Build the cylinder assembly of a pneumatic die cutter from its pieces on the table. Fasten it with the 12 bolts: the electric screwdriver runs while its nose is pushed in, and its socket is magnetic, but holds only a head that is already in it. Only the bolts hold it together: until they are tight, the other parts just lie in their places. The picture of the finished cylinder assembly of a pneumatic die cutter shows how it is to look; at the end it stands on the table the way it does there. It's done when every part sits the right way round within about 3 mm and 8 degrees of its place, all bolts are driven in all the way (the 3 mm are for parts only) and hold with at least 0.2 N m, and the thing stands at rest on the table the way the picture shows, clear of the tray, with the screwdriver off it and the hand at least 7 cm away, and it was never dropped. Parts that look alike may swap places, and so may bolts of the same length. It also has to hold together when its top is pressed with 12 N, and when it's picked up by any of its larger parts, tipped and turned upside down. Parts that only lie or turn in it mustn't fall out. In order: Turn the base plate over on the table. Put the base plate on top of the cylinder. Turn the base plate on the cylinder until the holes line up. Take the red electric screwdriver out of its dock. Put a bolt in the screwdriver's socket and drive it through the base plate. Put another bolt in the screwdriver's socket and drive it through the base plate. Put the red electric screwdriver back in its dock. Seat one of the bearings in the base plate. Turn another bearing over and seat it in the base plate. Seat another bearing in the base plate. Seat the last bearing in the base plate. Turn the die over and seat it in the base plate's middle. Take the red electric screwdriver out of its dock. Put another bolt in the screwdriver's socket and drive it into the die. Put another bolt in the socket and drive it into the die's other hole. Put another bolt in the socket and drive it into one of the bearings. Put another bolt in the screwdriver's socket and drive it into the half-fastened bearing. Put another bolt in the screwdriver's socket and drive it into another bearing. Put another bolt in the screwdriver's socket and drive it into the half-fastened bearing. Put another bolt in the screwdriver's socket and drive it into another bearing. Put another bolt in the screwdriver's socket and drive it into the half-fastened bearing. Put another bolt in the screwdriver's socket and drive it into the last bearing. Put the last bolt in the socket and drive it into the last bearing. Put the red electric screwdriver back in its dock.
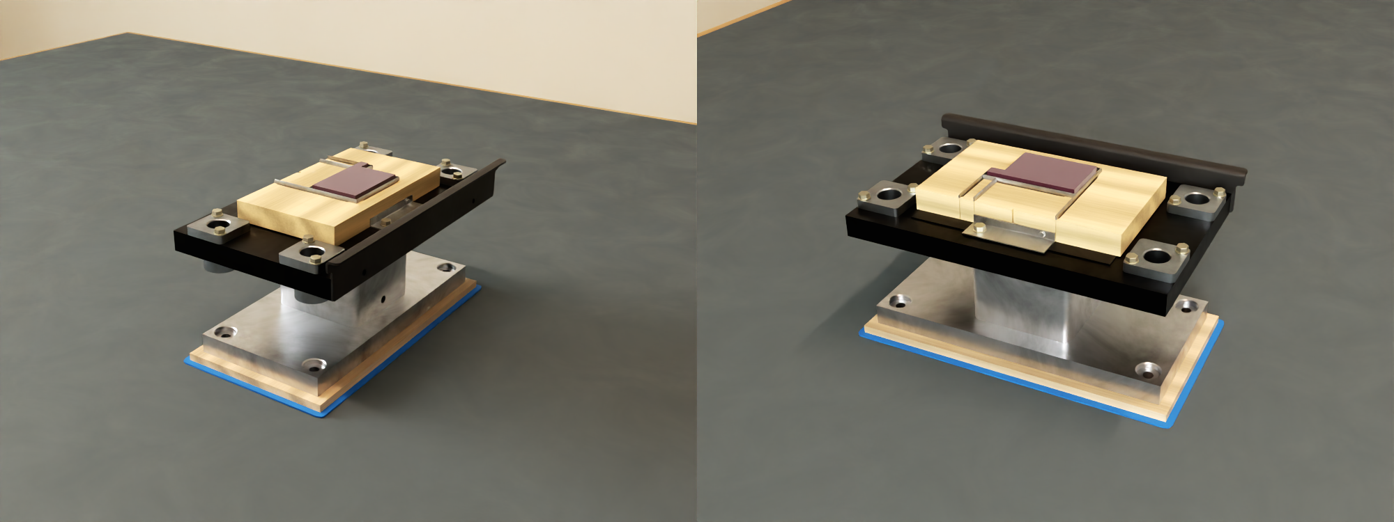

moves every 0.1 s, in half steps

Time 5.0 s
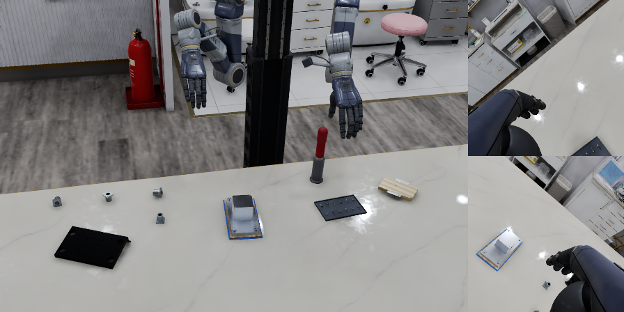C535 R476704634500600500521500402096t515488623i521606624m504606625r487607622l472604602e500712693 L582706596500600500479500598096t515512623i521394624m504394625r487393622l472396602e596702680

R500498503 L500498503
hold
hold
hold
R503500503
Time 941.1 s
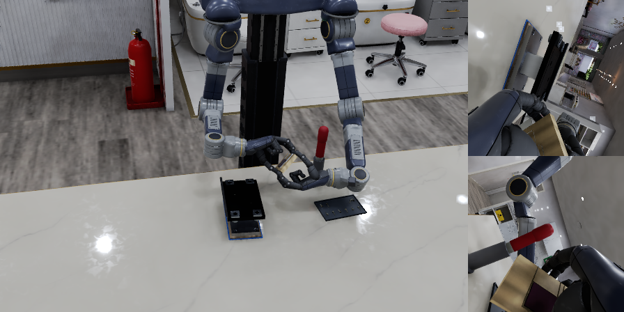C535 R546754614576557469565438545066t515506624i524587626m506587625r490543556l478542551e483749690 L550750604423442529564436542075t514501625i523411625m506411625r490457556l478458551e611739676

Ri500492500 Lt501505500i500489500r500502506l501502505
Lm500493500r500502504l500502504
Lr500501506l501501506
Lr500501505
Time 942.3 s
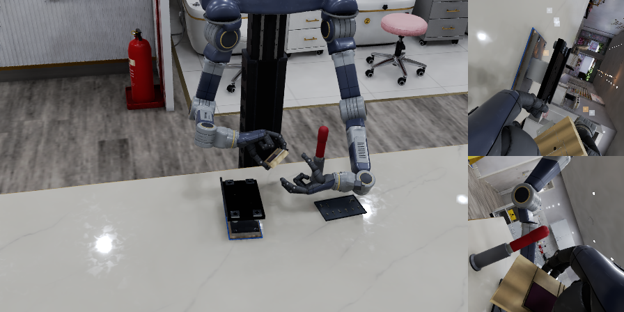C535 R536747614568569474572446544066t515506625i524587626m506587625r490543556l478542551e475747686 L555753602423444530563436544088t515505625i523402625m506402625r490460566l479461559e612737673

R434466470517496542500 L544508502482504487500
R439482453521504547500 L551502509473506479500
R448496436523512548500 L558492516463508472500
R459506425523518545500 L561484521458510466500e549494518
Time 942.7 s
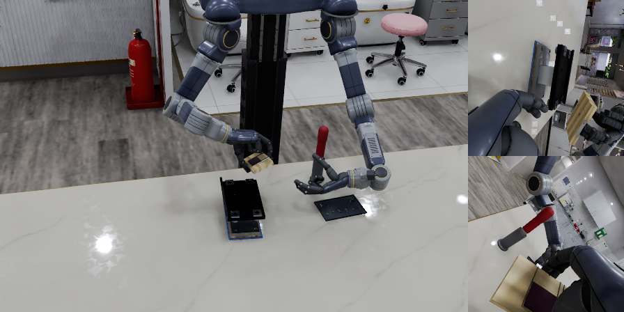C535 R522746602539591485589468533066t515506625i524587626m506587625r490543556l478542551e456735667 L566754605416467544554437555088t515505625i523402625m506402625r490460566l479461559e618735672

R465514416524522544500 L559482523458510466500
R466518415523524542500e483426407 L555484521458510466500
R469520424520520537500 L557484523456510467500
R473526439514516528500 L559482526455510466500
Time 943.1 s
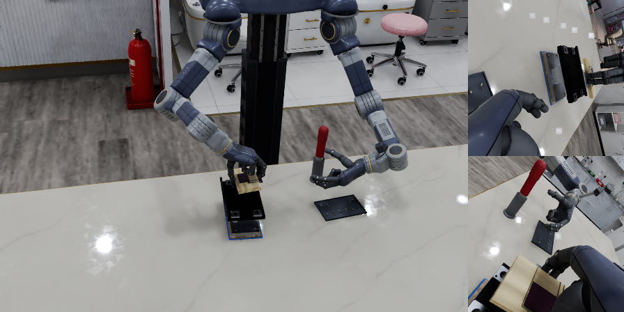C535 R514750585509600498598491515066t515507624i524587626m506587625r490543556l478542551e452720647 L579753609416505554543445572088t515505625i523402625m506402625r490460566l479461559e627734678

R486528463507510518500 L559482528453512465500
R493526484503504511500 L558482530455512463500
R499520496501502504500 L558480530456510465500
R500512500 L558480530455510466500e527500535
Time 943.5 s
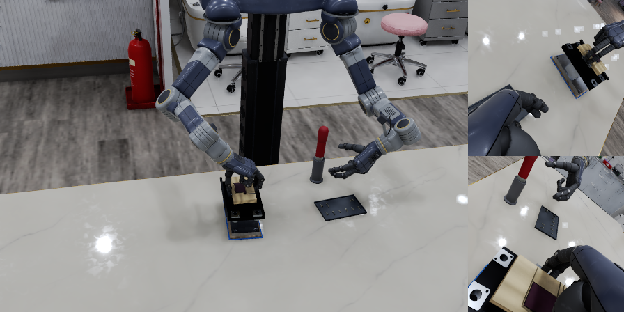C535 R512756581502600502599497512066t515507624i524587626m506587625r490543556l478542551e454717642 L592750615427546551536461585088t515505625i523402625m506402625r490460566l479461559e633735686

R501506501 L555482527455510466500
L552486524458510466500
L549486527458512466500
L551488531456512465500
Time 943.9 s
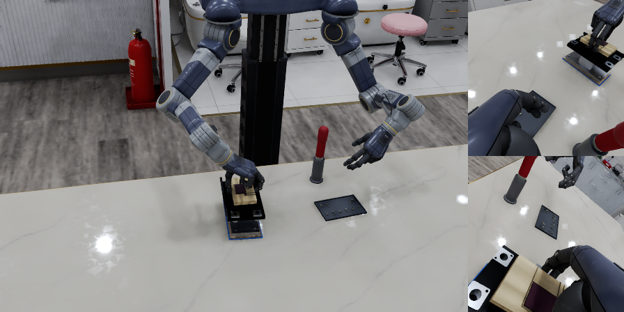C535 R512756581502600501599497512066t515507624i524587626m506587625r490543556l478542551e454718642 L605749620447577535535482592088t515505625i523402625m506402625r490460566l479461559e636736695

L554488531456510465500
L555488530456510465500
Rm500490499 L556488531456510465500
R499498501 L555492533456510465500e469520554
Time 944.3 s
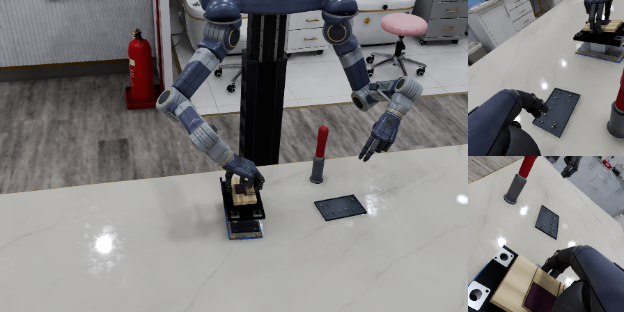C535 R512756581503600501599497512066t515507624i524587626m506587626r490543556l478542551e454718642 L618747626472596508540504592088t515505625i523402625m506402625r490460566l479461559e632740706

Rt500518499 L549494530460510469500
L540496526468508473500
L528498520477506480500
L518498513484504487500
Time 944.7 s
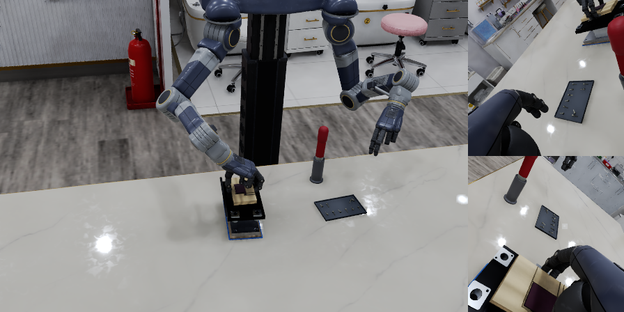C535 R512756581503600501599497512066t514507624i524587626m506587626r490543556l478542551e454718642 L627747629490599487546516587088t515505625i523402625m506402625r490460566l479461559e623744714

L511498506492502494500
L504498504497502497500
hold
R500498503
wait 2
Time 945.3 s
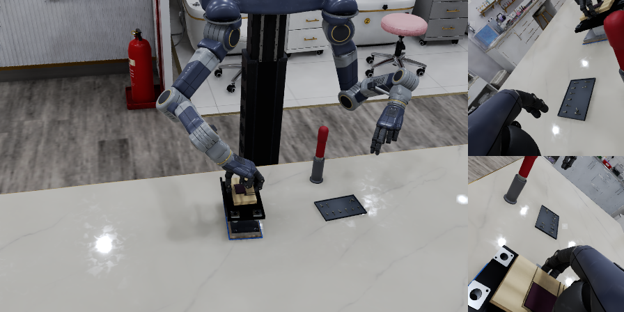C535 R512756581502600501599497512066t515507624i524587626m506587626r490543556l478542551e454718642 L628747630492598485548517586088t515505625i523402625m506402625r490460566l479461559e621745715

Rt501518499i499492500
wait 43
Rt502518499
hold
hold
Rt500518499
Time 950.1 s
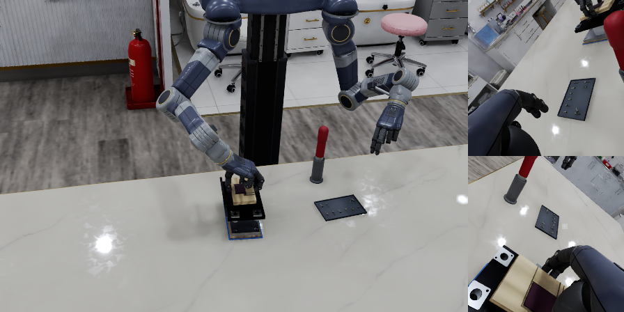C535 R512756581503600501599497512066t516506625i524587626m506587626r490543556l478542551e454718642 L628747630492598485548517586088t515505625i523402625m506402625r490460566l479461559e621745715

hold
hold
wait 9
R501500501
R501504501499500501500t500518499
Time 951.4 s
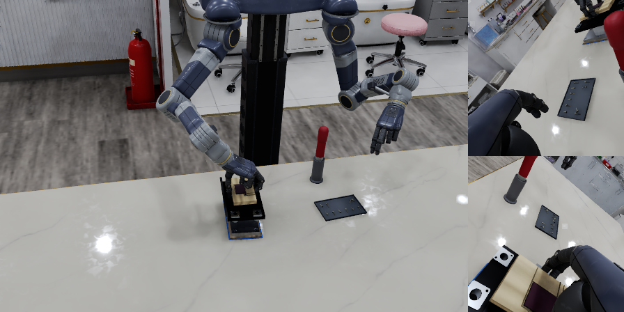C535 R512757581502600501599497512066t515507625i524587626m506587626r490543556l478542551e455718642 L628747630492598485548517586088t515505625i523402625m506402625r490460566l479461559e621745715

R503510500497502503500
R503514500497502503500
R501514501497502503500m500490498
R500512500
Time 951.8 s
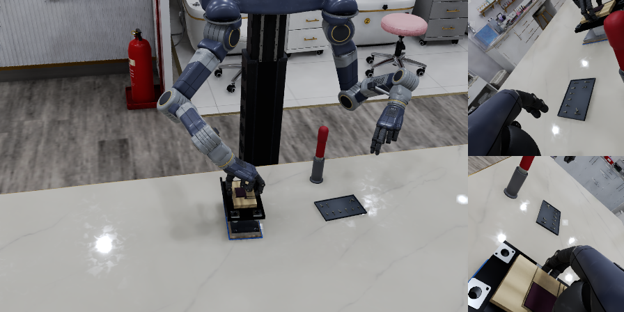C535 R513760580500600499599500510066t515507625i524587626m506587625r490543556l478542551e455719643 L628747630492598485548517586088t515505625i523402625m506402625r490460566l479461559e621745715

R500506500
R500502503
Ri500492500
Rt500518499
hold
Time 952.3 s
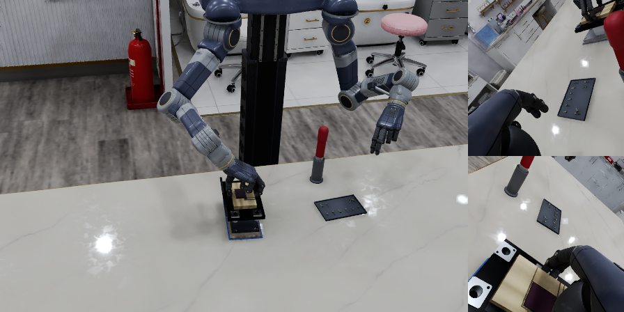C535 R512761580500600499599500510066t515507624i524587626m506587625r490543556l478542551e455720643 L628747630492598485548517586088t515505625i523402625m506402625r490460566l479461559e621745715

hold
hold
hold
hold
hold
hold
hold
hold
hold
hold
hold
hold
hold
hold
Rt501518499
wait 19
Rm499490499
hold
hold
hold
hold
hold
hold
hold
hold
hold
hold
hold
hold
Rm500490499
hold
hold
hold
hold
hold
hold
hold
hold
hold
hold
hold
hold
R501500501501502501500
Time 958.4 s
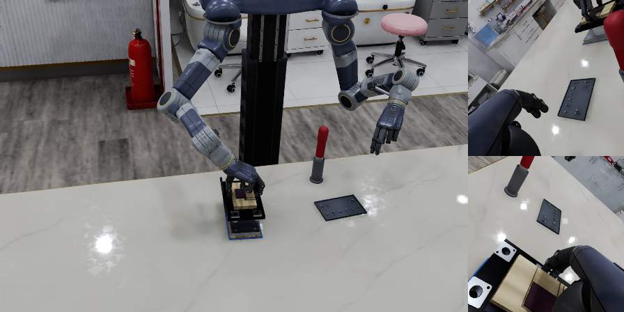C535 R513761580500600499599500510066t515507624i524587626m506587625r490543556l478542551e455720643 L628747630492598485548517586088t515505625i523402625m506402625r490460566l479461559e621745715

R501502501
R499502501501500501500
R499502501
R499502501
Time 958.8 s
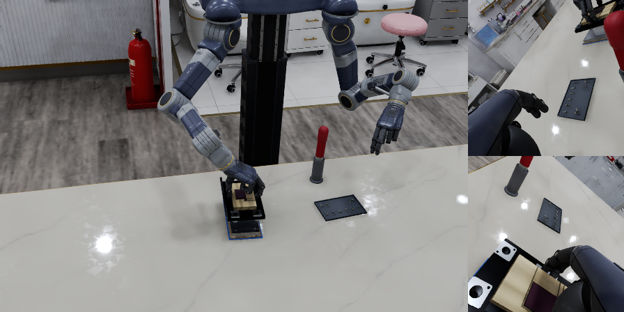C535 R513761580499600500600501510066t515507624i524587626m506587625r490543556l478542551e456719643 L628747630492598485548517586088t515505625i523402625m506402625r490460566l479461559e621745715

R500504503
R499504501
R499504501
R500498500
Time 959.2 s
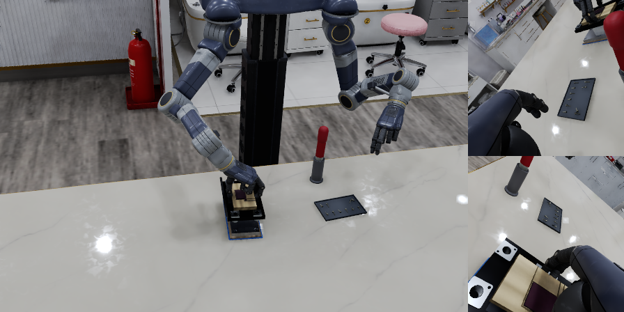C535 R513762580499600500600501510063t515508625i524586626m506586625r490543556l478542551e456720643 L628747630492598485548517586088t515505625i523402625m506402625r490460566l479461559e621745715

Rt501518499i499491500m500490499
hold
R500498503
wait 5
R500498500
Rt500510500i500495500m500494499
R500498500t500501500i500499500m500499500
Rt500499500i500501500m500501500
Rt500498500i500503500m500503500
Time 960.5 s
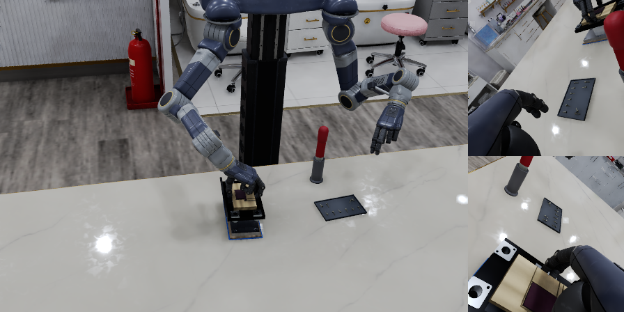C535 R513762580499600500600501510067t515506625i524588626m507587626r490543556l478542551e456719643 L628747630492598485548517586088t515505625i523402625m506402625r490460566l479461559e621745715

Rt500497500i500504500m500504500
Rt500496500i500504500m500504500
Ri500502500m500503500r500499502l500499501
Rr500497503l500500503
Rr500498506l500499504
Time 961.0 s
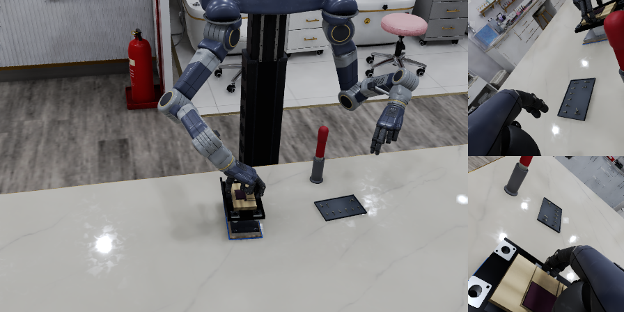C535 R513762580499600500600501510074t515502625i524591626m507591626r490541558l478541552e456719643 L628747630492598485548517586088t515505625i523402625m506402625r490460566l479461559e621745715

R499496501i499501500r500499504
R499490501r500500506l501498505
R500482503
R499470504l500499503
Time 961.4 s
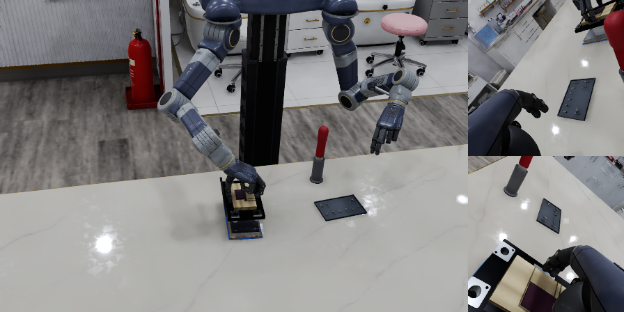C535 R513760580499600500600501510075t515502625i523592626m507591626r490540564l479539558e456719642 L628747630492598485548517586088t515505625i523402625m506402625r490460566l479461559e621745715

R499458504r500500502
R500456503r500500501l500500501
R500464503
R500476503
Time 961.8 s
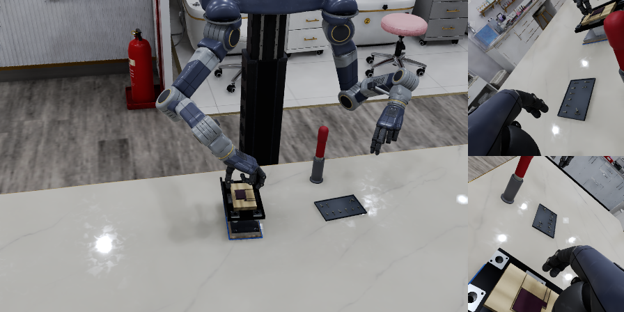C535 R512751580499600500600501510075t515502625i523592626m507591626r490540566l479539559e454716641 L628747630492598485548517586088t515505625i523402625m506402625r490460566l479461559e621745715

R500488503
hold
hold
hold
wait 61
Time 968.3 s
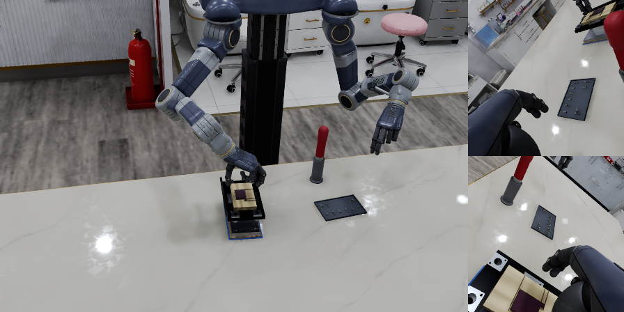C535 R512750580499600500600501510075t515502625i523592626m507591626r490540566l479539560e454716641 L628747630492598485548517586088t515505625i523402625m506402625r490460566l479461559e621745715

B497502500
B488508500
B476516500
B465524499
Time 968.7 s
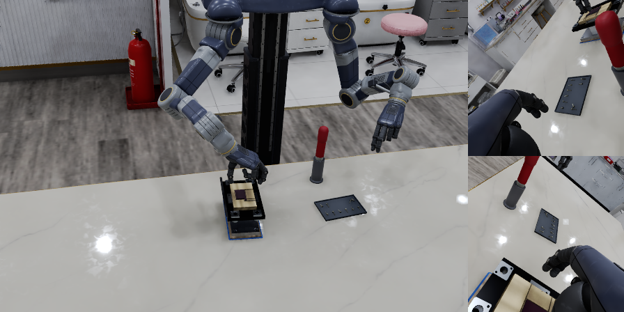C535 R515751587500600501600500510075t515502625i523592626m507591626r490540566l479539560e456716647 L630747637492599485548517586088t515505625i523402625m506402625r490460566l479461559e623745721

B457530499
B452533499
B452532500
B457529500
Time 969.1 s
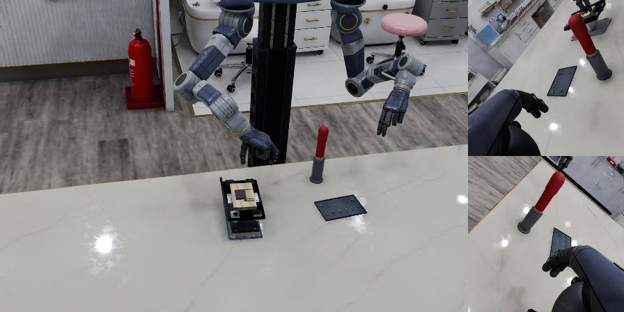C535 R525750612499600500600501510075t515502625i523592626m507591626r490540566l479539560e466716669 L641746661492598484548518586088t515505625i523402625m506402625r490460566l479461559e633745743

B465525500
B475518499
B486509499
hold
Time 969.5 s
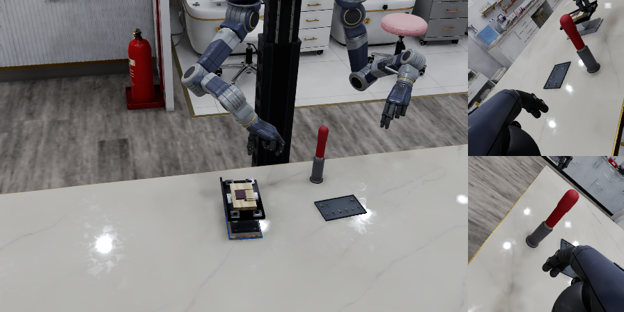C535 R530750622499600500600501509075t515502625i523592626m507591626r490540566l479539560e471716682 L645747671491598484548518586088t515505625i523402625m506402625r490460566l479461559e639745756

hold
hold
hold
hold
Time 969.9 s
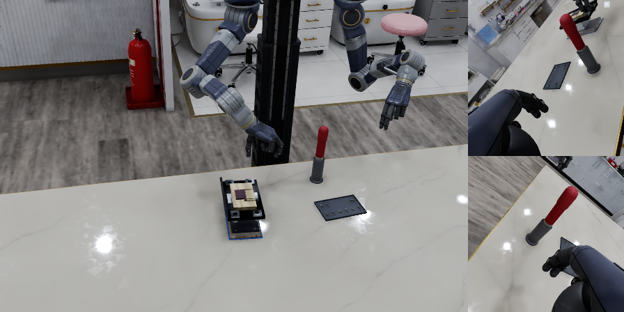C535 R529750621499600500600501509075t515502625i523592626m507591626r490540566l479539560e471716682 L644747670492599485548517586088t515505625i523402625m506402625r490460566l479461559e638745755

hold
hold
hold
hold
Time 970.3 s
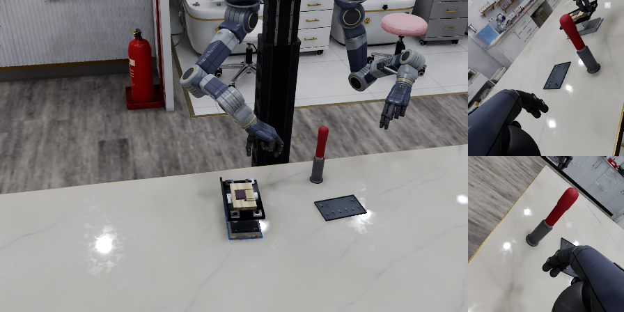C535 R529750621499600500600501509075t515502625i523592626m507591626r490540566l479539560e471716682 L645747670492598485548517586088t515505625i523402625m506402625r490460566l479461559e638745756

hold
hold
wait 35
Rt500499500i500501500m500501500
Rt500495500i499506500m499504500r500499510l500499503
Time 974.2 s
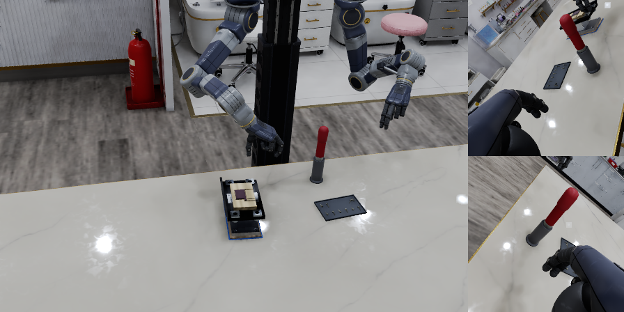C535 R529750621499600500600501509076t515501625i523593626m507592626r490540566l479539560e471716682 L645747670492598485548517586088t515505625i523402625m506402625r490460566l479461559e638745756

Rt500490499i498508500m498509500r499507535l501497521
Rt500488499i498509500m498512500r498532552l498518544
Ri499508499m498511500r498559543l493554542
Rt500495499r499554520l490564520
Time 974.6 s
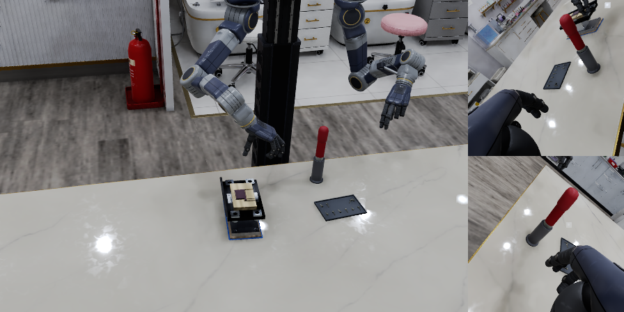C535 R529750621499600500600501509096t515489623i521604625m504605626r488582623l475572610e471716682 L645747670492598485548517586088t515505625i523402625m506402625r490460566l479461559e638745756

Rl495543500
Rr500515498l499518493
Rr500508499l501507496
hold
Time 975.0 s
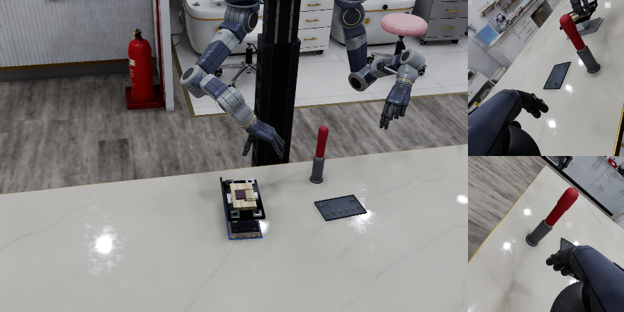C535 R529750621499600500600501509096t515488623i522605624m504606626r488606622l472601604e471716682 L645747670492598485548517586088t515505625i523402625m506402625r490460566l479461559e638745756

hold
hold
hold
R503498503504504496500
R506498503510506493500
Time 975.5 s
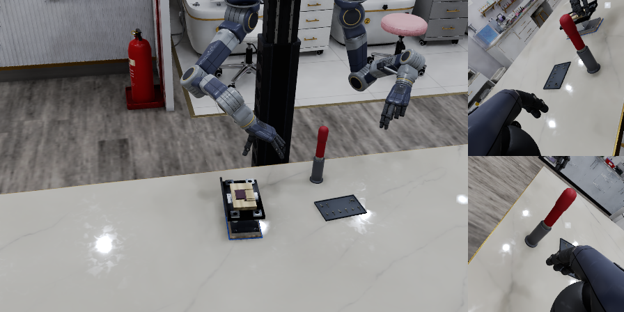C535 R529750622501600503600499507096t515488623i522605624m504606626r488606622l472602603e471716682 L645747670492598485548517586088t515505625i523402625m506402625r490460566l479461559e638745756

R511498503518512487500
R520498503528520480500
R524498504535524473500
R527498504538526470500
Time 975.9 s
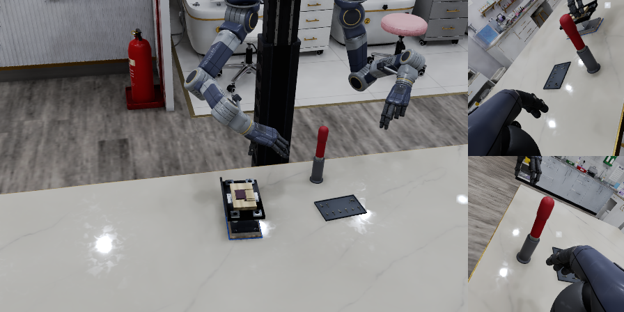C535 R534750623519595523598482490096t515488623i522606624m504606626r488606622l472602603e475718681 L645747670492598485548517586088t515505625i523402625m506402625r490460566l479461559e638745756

R528498506540528472500
R530500507541530470500
R530500507541528470500
R528500509541528470500
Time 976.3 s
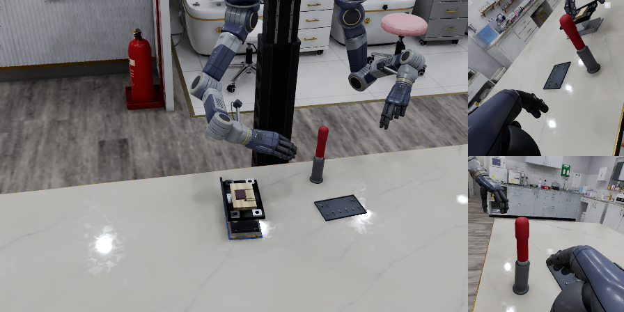C535 R542749624546577544587469463096t515488623i522606624m504606626r488606622l472602603e479724683 L645746670492598485548517586088t515505625i523402625m506402625r490460566l479461559e638745756

R527500510538528470500e513530524
R527500510537526472500
R527502510538526473500
R530502510541528470500
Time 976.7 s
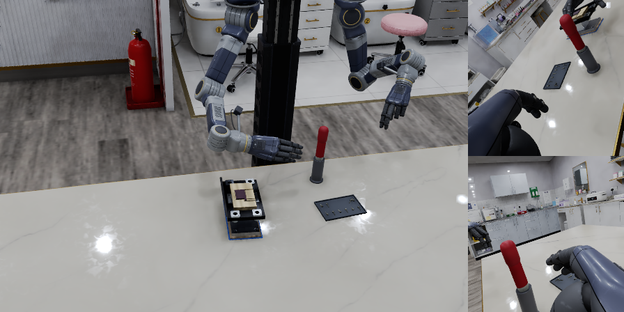C535 R549748626570550551570467436096t515488623i522606624m504606626r488606622l472602603e483731690 L645747670492598485548517586088t515505625i523402625m506402625r490460566l479461559e638745756

R531502511541530470500
R530504513541528470500
R530504516541528470500
R530504516541528470500
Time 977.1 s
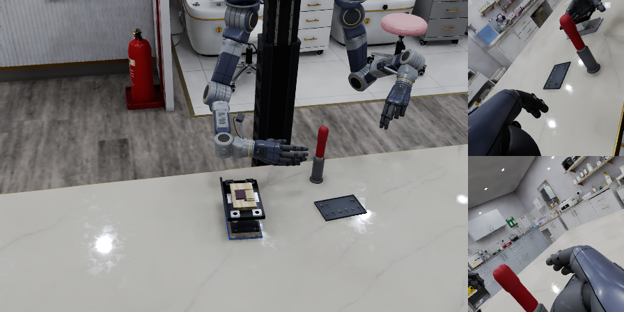C535 R556748629588516544547477415096t515488623i522606624m504606626r488606622l472602603e489740702 L645747670492598485548517586088t515505625i523402625m506402625r490460566l479461559e638745756

R528502514537526472500
R525502514533524476500
R518500510523518483500
R511500506514510489500
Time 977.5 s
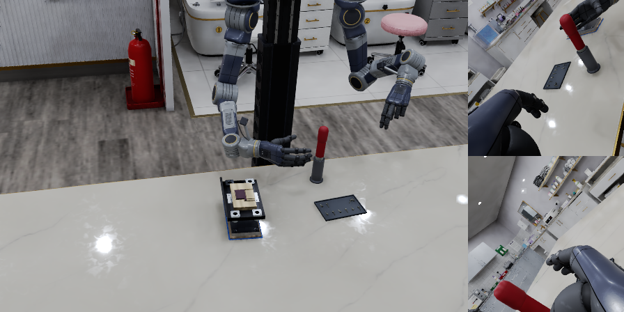C535 R561747630595494531530491405096t515488623i522606624m504606626r488606622l472602603e496746715 L645747670492598485548517586088t515505625i523402625m506402625r490460566l479461559e638745755

R504500501507504493500
hold
hold
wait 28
R501498504
